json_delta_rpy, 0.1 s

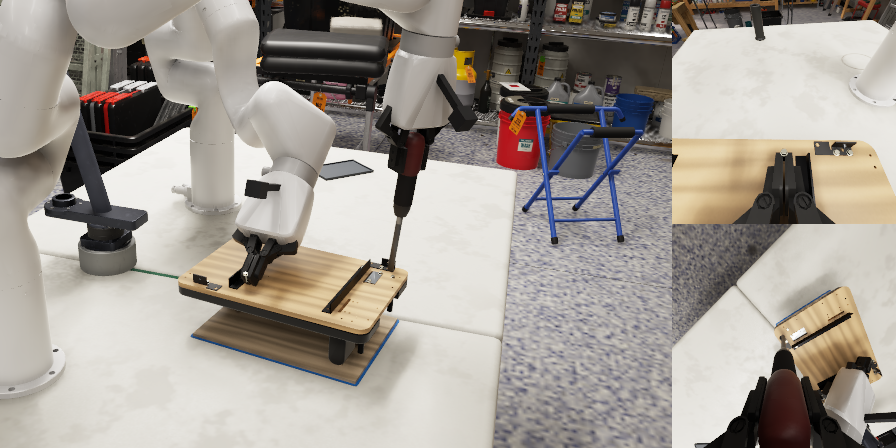R 535 -24 293, -7 0 -100, -64 -77 4, 34. L 336 -134 120, -10 -78 -62, -99 13 -1, 2. Camera 670 -1010 610, -22 89 -40, 96 26 5

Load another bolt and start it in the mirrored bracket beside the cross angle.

{"right": {"position": {"x": -0.1, "y": 0.6, "z": 1.0}, "grip": 0.00}, "left": {"grip": 0.00}}
